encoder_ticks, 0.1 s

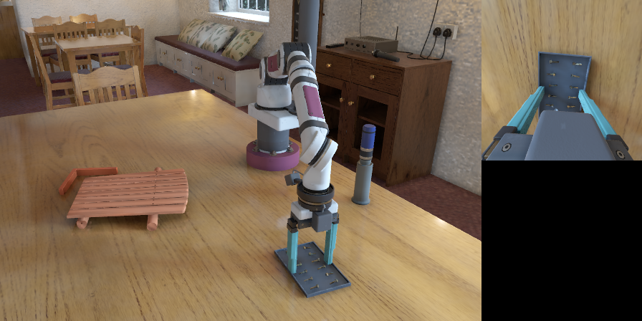R joints -66 67 54 -19 69 -35, 222 497 16, 0 0 -100, 99 -15 0, 71. Camera 664 1038 550, -43 -81 -41, -88 47 -1
1298,2814,2659,1833,2837,1653,71

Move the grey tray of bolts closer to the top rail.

1299,2806,2662,1829,2841,1652,80
